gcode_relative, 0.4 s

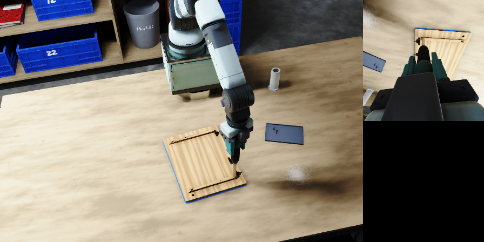R 549 23 184, 0 0 -100, 36 -93 0, 36. Camera 1352 -247 1173, -70 9 -71, 18 98 -6

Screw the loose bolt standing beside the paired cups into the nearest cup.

G91 G1 X0.1 Y0.0 Z0.0 A0.0 B0.0 C8.2 S25.9
